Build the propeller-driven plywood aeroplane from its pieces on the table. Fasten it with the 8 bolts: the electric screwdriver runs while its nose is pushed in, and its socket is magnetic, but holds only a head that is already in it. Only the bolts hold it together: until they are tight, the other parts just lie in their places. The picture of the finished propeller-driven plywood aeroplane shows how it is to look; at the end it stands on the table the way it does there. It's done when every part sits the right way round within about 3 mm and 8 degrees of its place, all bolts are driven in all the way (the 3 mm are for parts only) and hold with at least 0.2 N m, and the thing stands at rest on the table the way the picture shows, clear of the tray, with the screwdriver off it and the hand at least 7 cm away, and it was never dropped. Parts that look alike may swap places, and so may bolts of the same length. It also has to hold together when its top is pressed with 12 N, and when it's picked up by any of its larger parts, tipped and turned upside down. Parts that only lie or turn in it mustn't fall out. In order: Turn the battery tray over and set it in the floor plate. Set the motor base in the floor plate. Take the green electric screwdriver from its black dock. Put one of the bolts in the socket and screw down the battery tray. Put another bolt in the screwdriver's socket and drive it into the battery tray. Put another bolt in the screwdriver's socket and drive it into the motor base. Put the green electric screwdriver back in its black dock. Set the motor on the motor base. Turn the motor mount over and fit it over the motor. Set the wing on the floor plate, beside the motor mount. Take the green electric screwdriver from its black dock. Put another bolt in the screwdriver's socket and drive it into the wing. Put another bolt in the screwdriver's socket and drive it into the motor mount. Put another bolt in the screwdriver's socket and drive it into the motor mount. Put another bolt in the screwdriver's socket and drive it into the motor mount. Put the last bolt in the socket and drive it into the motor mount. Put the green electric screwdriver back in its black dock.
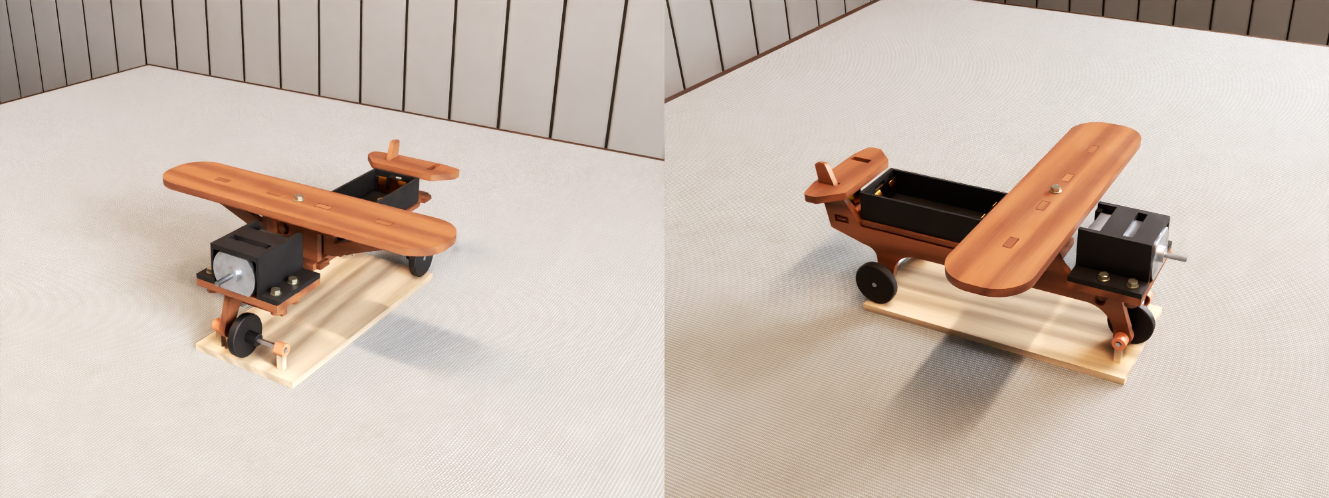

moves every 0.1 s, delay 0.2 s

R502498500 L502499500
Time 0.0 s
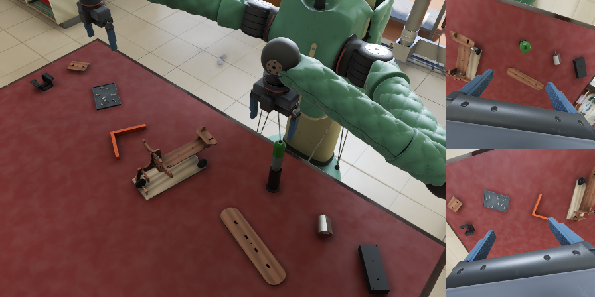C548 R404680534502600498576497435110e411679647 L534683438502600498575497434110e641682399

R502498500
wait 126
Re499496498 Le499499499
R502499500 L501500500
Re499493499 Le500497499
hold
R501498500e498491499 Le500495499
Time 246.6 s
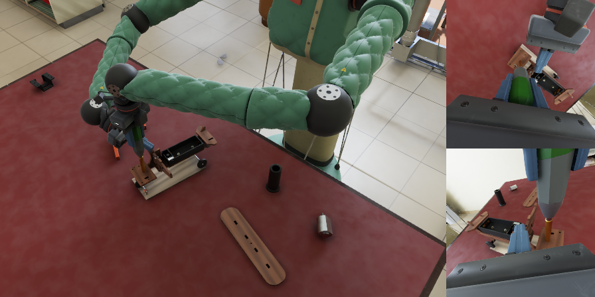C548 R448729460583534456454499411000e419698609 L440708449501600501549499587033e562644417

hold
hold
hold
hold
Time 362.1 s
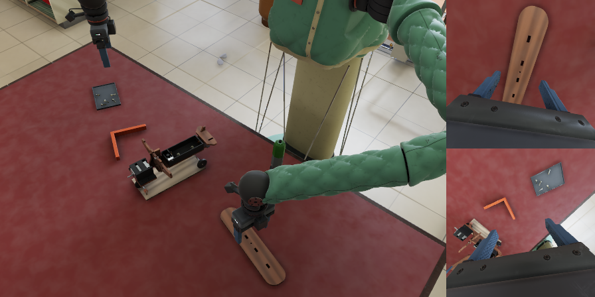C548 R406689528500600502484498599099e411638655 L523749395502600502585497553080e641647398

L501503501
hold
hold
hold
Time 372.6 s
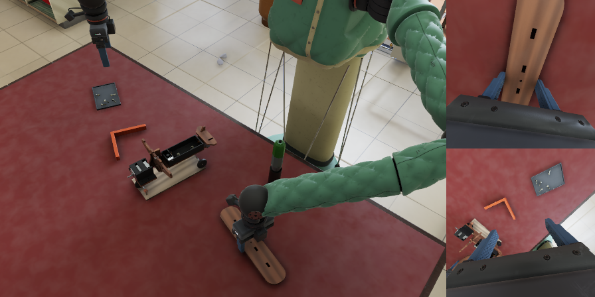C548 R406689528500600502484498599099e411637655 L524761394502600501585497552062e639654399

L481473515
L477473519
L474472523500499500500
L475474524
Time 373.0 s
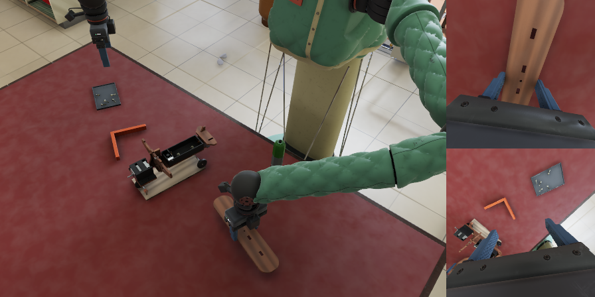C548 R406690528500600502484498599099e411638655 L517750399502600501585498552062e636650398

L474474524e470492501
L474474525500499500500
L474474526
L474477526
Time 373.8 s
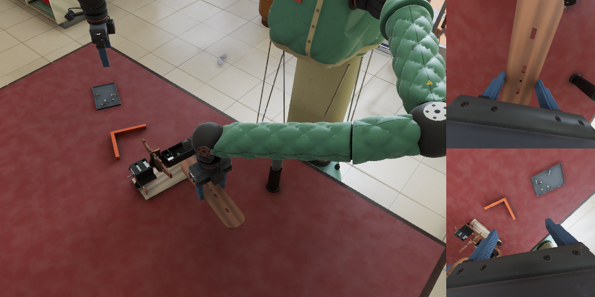C548 R406689528500600502484498599099e411637655 L493730421502600501584498555062e615642399

L468489527
L468493527
L468494527500499500500
L467494527e456502514
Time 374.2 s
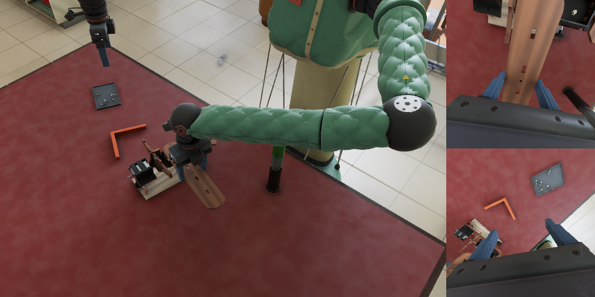C548 R406689528500600502484498599099e411638655 L478725432502600501583498555062e600640401

Re498498493 L466494528500499501500
L466494529
L467493528
L473500524500499500500
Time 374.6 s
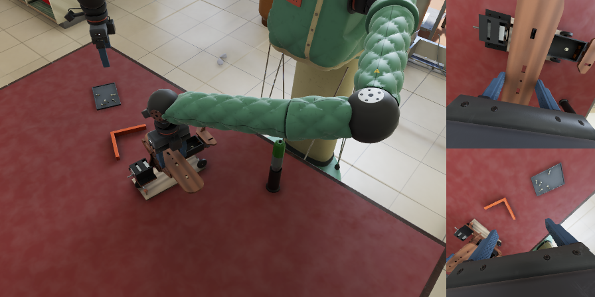C548 R406689528500600502484498599099e411639655 L463723444502600501582498557062e583639407

L478501518
L486507513
L494511507
L500511503
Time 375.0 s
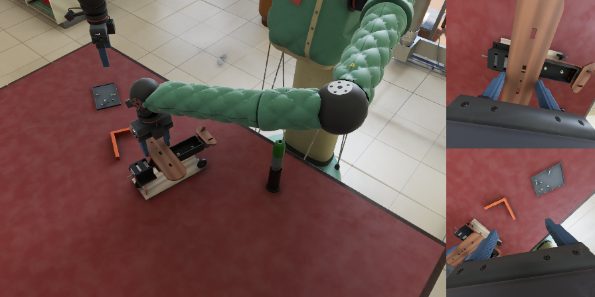C548 R406690528500600502484498599099e411637654 L451724454502600501582498557062e569639413

L502508500
L502504500
hold
hold
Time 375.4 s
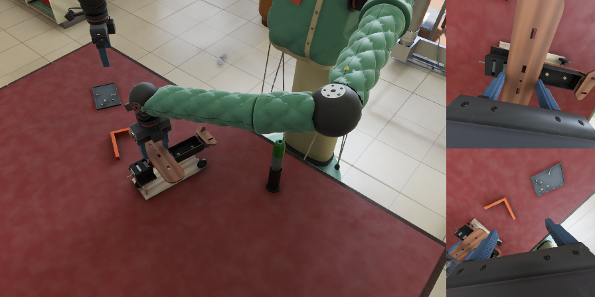C548 R406689528500600502484498599099e411637654 L450729455502600501582498557062e566643414

hold
hold
hold
hold
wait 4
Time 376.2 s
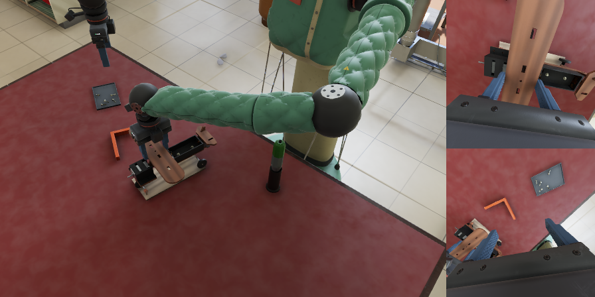C548 R406689528500600502484498599099e411637654 L450729455502600501582498557062e566643414

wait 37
L501499500
L501501500
L501503499
L502504499
L502503499500499500500
L501502500
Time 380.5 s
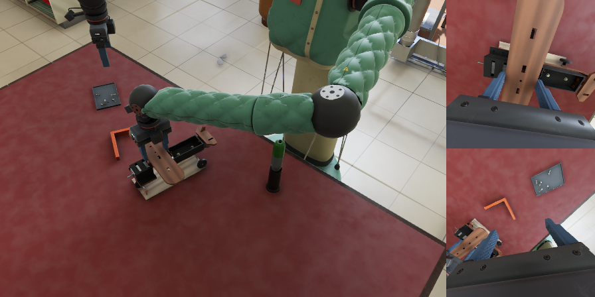C548 R406689528500600502484498599099e411637654 L450730455502600501582498557062e566644415

L501501500500500500500
L502500501
L502499500
L501500500
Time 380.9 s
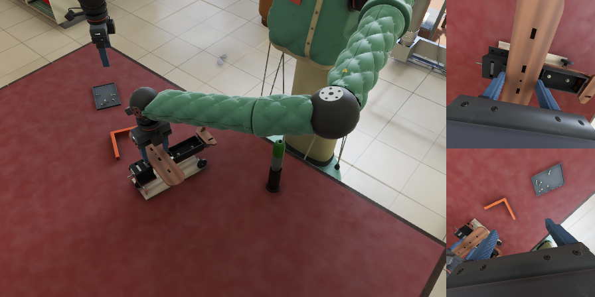C548 R406690528500600502484498599099e411637654 L450732455502600501582497558062e566645415

hold
L500500501
hold
L501500500
L502500500
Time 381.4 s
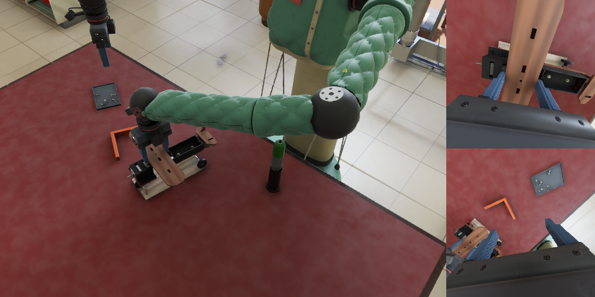C548 R406689528500600502484498599099e411637654 L450732455502600501582498558062e566645415

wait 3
L502499500
hold
L502500500
hold
hold
L502501500
L502503501
hold
L502498500
hold
hold
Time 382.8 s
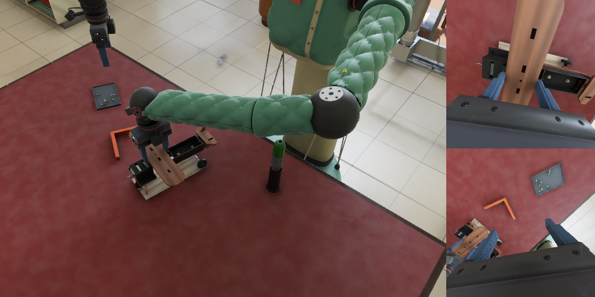C548 R406689528500600502484498599099e411637654 L450732455502600501582498558062e566645415

hold
hold
hold
hold
hold
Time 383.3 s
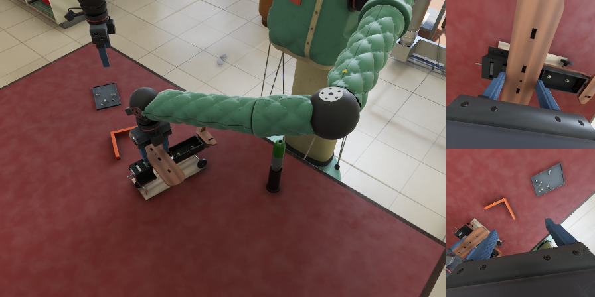C548 R406689528500600502484498599099e411637654 L450732455502600501582498558062e566645415

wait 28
L502498501
hold
hold
hold
L502499500
hold
hold
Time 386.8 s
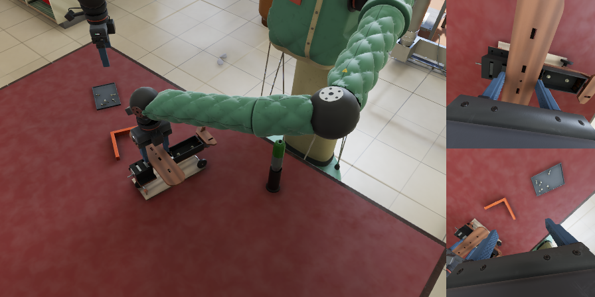C548 R406689528500600502484498599099e411637654 L450732455502600501582498558062e566645415

L500498500
hold
L502499500
hold
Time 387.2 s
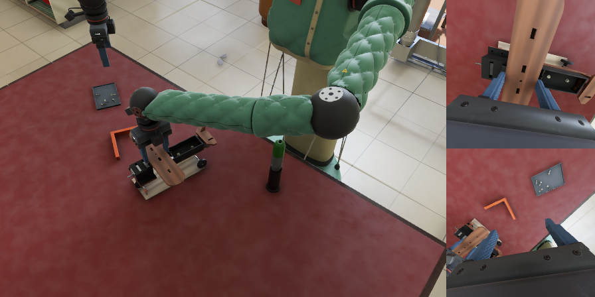C548 R406689528500600502484498599099e411637654 L450732455502600501582497558062e566645415

L501499500
L501499500
L501500500
L501501500
hold
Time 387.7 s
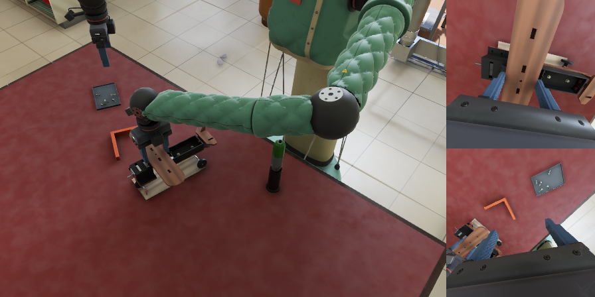C548 R406689528500600502484498599099e411637654 L450733455502600501582497558062e566645415

L502500500
L502500500
hold
L501499500
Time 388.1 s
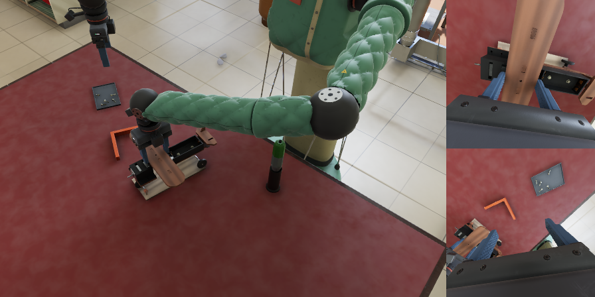C548 R406689528500600502484498599099e411637654 L450733455502600501582497558062e566646415

hold
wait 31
L502499500500500500514
L502499499500500500511
hold
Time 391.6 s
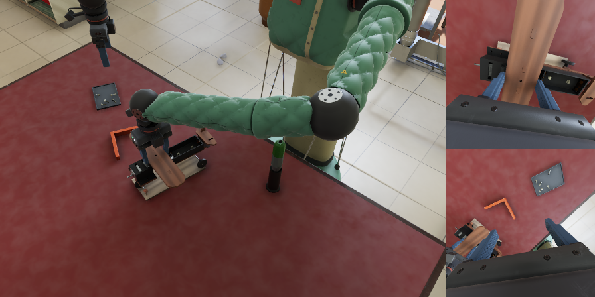C548 R406689528500600502484498599099e411637654 L450734455502600501582497558062e566646415

L501498500
hold
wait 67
L502496500
L502493500
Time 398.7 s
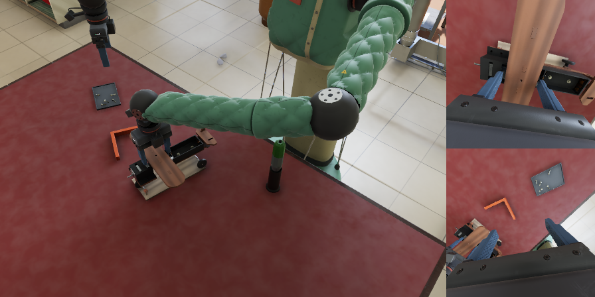C548 R406689528500600502484498599099e411637654 L450734455502600501582497558073e566646415

L501488500
L500481501
L503476501
L508473500500499500500
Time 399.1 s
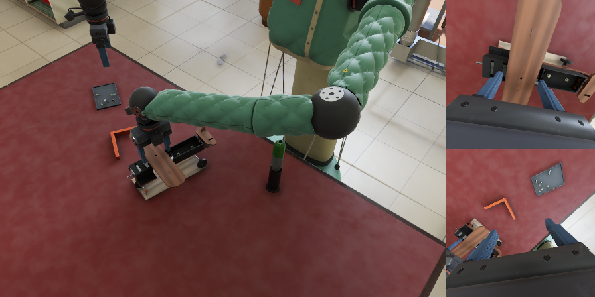C548 R406690528500600502484498599099e411637654 L450730455502600501582497558073e566645415

L515475499500498500503
L523477499500497500500
L531482497500495500496
L537486496500494500500
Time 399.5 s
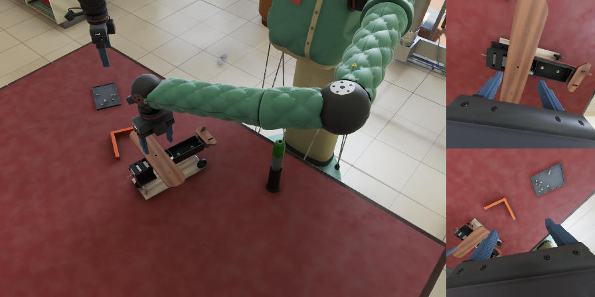C548 R406690528500600502484498599099e411637654 L454720455502600501581498559076e570639413

L541488495500494500491
L542488496500494500500e529494489
L541488497500494499497
L541487497500494499500
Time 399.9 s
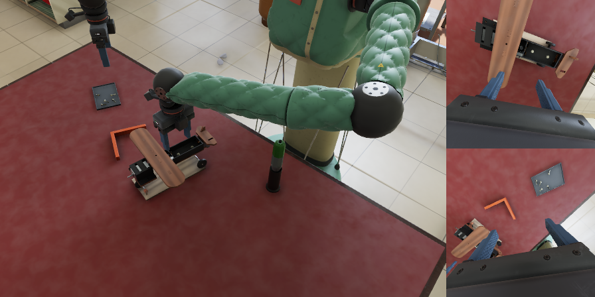C548 R407689528500600502484498599099e411637654 L471714453501600501575498566067e583635406

L542486498501494500500
L542487498501494500500
L543487497500494500495
L543488496500494499500e534493494
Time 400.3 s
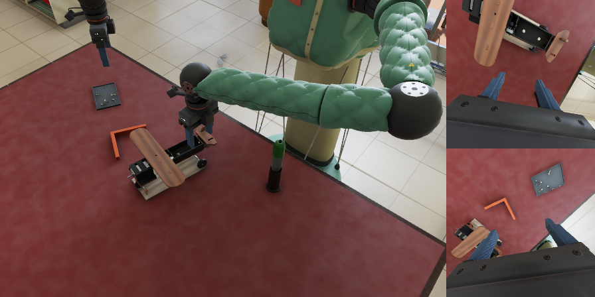C548 R406689528500600502484498599099e411638655 L489709452501600501568498573064e600631402

L543489496500494499500
L543488498500494500500
L542489499500494500497
L542489497500494499500
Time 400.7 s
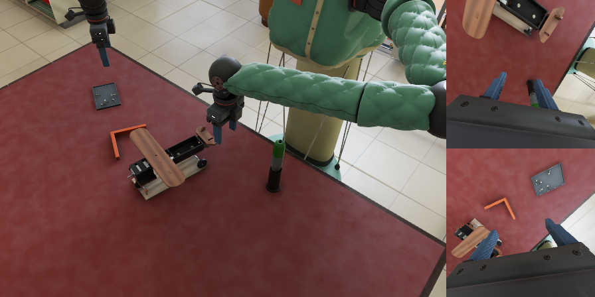C548 R406689528500600502484498599099e411638655 L507704451501600501561498579059e618628399

L541489495500494499500e537497500
L540488495500494500500
L539488495500494500500
L539488495500494500500
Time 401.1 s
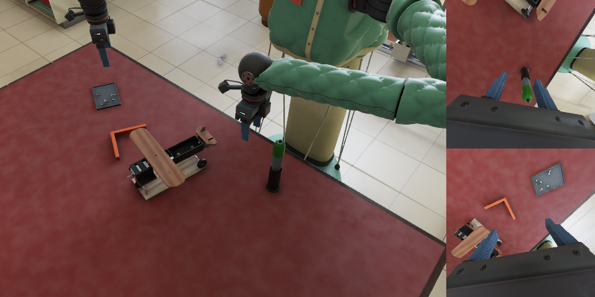C548 R406690528500600502484498599099e411638655 L525699449501600501554499584056e637626398

L535493497500495500500e533499504
L528498498500496499500
L519502499
L510504500501499500500
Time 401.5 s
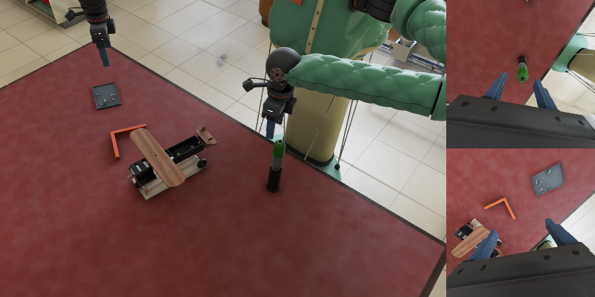C548 R407689528500600502484498599099e411638655 L541696448500600501547499589056e655625400

L505503500
hold
hold
hold
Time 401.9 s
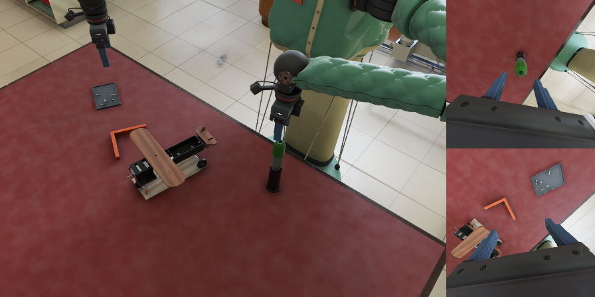C548 R406690528500600502484498599099e411637655 L545698447501600502545498589056e660627401

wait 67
L501500500500500500503
L502503500500499500500
L502510501499499500496
L503517501
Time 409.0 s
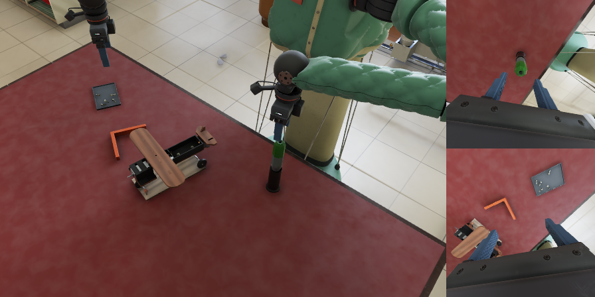C548 R406689528500600502484498599099e411637655 L545698447501600502545498589056e660627401

L503524500
L502529500500499500500e493512498
L501531500
L501531499500500500500
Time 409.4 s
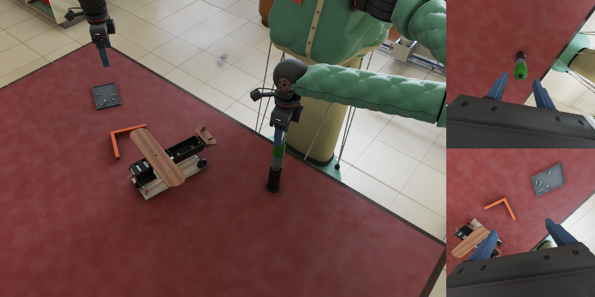C548 R406689528500600502484498599099e411637655 L545705447501600501544499590052e660630401

L502528499
L502525501
L502518502
L501510501
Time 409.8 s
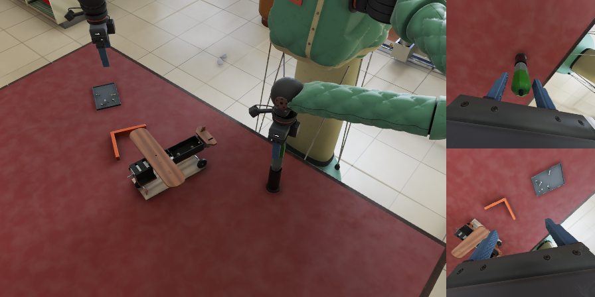C548 R406689528500600502484498599099e411638655 L545720447502600501544498590052e658638400

L501504500
hold
hold
L502499500500500500468
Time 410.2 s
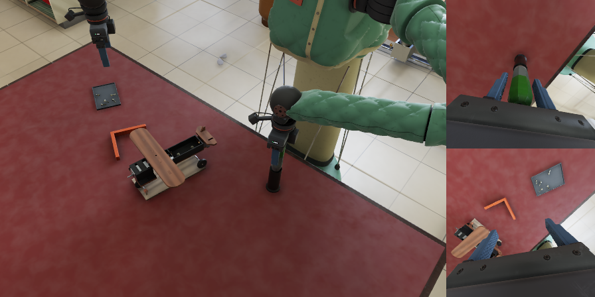C548 R406689528500600502484498599099e411638655 L545725447501600501544498590052e657639400

hold
hold
hold
hold
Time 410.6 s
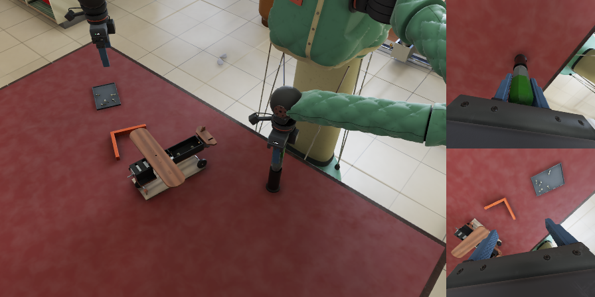C548 R406689528500600502484498599099e411638655 L545725447501600501544499590033e657639400

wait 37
R502498500500500500496
R502501501500501500500 L501497501e496497499
R501505503500503500484e499501496 L501495501
R499514507500508500500 L501489501
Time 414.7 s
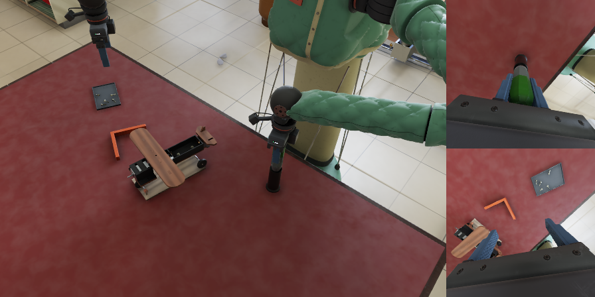C548 R406689528500600502484498599097e411638655 L545725447501600501544499590033e657639400

R496525510500513500480 L502481501
R493530513500517501500 L500468500e501486500
R493539518500520501480e503510508 L500463500
R493543520500521500500 L501458501
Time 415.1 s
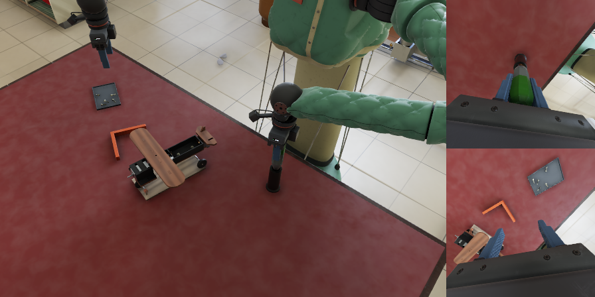C548 R405696530501600502496498600062e412639657 L545720448501600501544498590033e658637400

R492541519500521500482 L501456501e501481501
R492543520500522500500 L498462502
R490542521500523501491 L493467504
R491541520500522500500 L485475508
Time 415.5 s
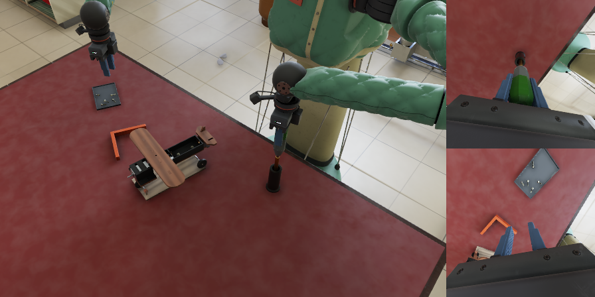C548 R401715538501600502527497596024e415643664 L545704448502600501544498590033e660629401

R492543520500521500500e502507504 L476481511e466489495
R493544518500520501500 L469487514500501500500
R494542515500519501500 L465491517
R496535512500514500500 L464494520e449495498
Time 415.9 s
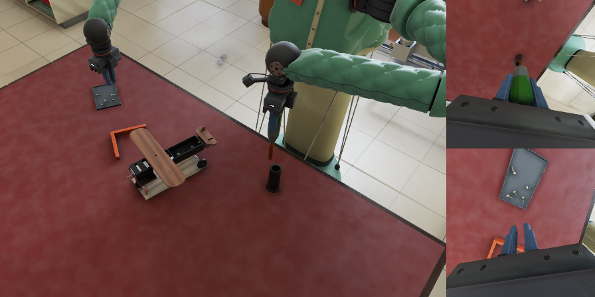C548 R397735547502600502557497582015e417647669 L538693451502600501544498590033e651624400

R497527510500510500503e499507495 L463492521500501501500
R499517506 L463491521
R500508502499501501500 L464491518
R501503501500501501496 L465495517
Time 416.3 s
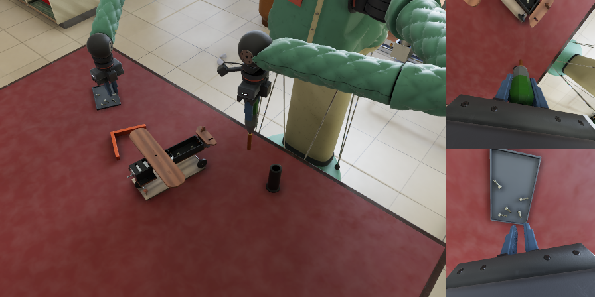C548 R394752553503600502575497567015e418651669 L522690459502600501545498589033e630619399

R502498500 L463493518
L463492519500501500500
L463491519
L463492520500501501500e454498513
